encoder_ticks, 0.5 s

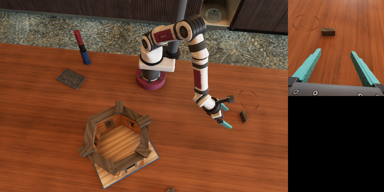R joints -40 39 118 85 41 27, 246 390 82, -9 68 -73, 100 9 -3, 80. Camera 707 46 936, -53 -6 -85, -12 99 0
1590,2491,3389,3012,2511,2360,80

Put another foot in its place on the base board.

1491,2612,3317,3175,2579,2182,80
